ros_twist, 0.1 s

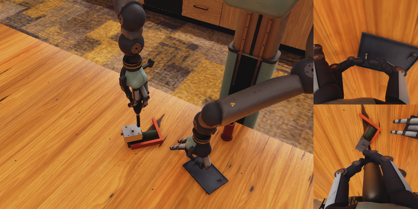R 537 -225 995, 0 -2 -100, 9 100 -2, 26, tips 0 -9 144, 23 2 146, 0 34 146, -23 0 145. L 505 19 777, -2 -7 -100, 23 97 -7, 5, tips 0 14 127, 23 -100 132, 0 -9 127, -23 -99 132. Base. Camera 1121 245 1679, -61 -39 -69, -54 84 0

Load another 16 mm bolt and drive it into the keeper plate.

right_twist: {linear: {x: 0.000, y: 0.000, z: 0.000}, angular: {x: 0.00, y: 0.00, z: 0.00}}
right_gripper: {position: 0.011}
right_thumb: {thumb_x: 0.000, thumb_y: 0.000, thumb_z: 0.000}
right_index: {index_x: 0.000, index_y: 0.000, index_z: 0.000}
right_middle: {middle_x: 0.000, middle_y: 0.000, middle_z: 0.000}
right_ring: {ring_x: 0.000, ring_y: 0.000, ring_z: 0.000}
left_twist: {linear: {x: 0.000, y: 0.004, z: -0.022}, angular: {x: 0.00, y: 0.00, z: 0.00}}
left_gripper: {position: 0.000}
left_thumb: {thumb_x: 0.000, thumb_y: 0.081, thumb_z: 0.061}
left_index: {index_x: 0.000, index_y: -0.073, index_z: -0.063}
left_middle: {middle_x: 0.000, middle_y: -0.133, middle_z: 0.085}
left_ring: {ring_x: 0.000, ring_y: -0.075, ring_z: -0.060}
cmd_vel: {linear: {x: 0.000, y: 0.000}, angular: {z: 0.00}}
